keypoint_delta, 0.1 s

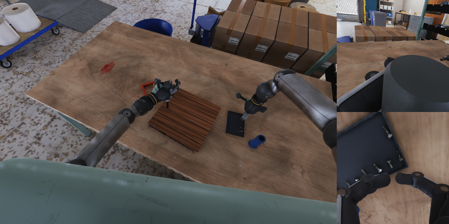R 429 736 422, 3 100 4, 61 -5 79, 6, tips 0 -13 129, 23 102 130, 0 11 130, -23 103 129. L 45 573 530, 74 -2 67, 67 -4 -74, 0, tips 0 -3 137, 23 31 54, 0 16 78, -23 34 49. Base. Camera 769, 0 86 52, 100 0 0

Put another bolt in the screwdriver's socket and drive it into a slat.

R500501501497501496503500503t500499500i500500500m500500500r500500500 L500506499500497501500497501t500486493i499459467m501472441r501454470 B500500500
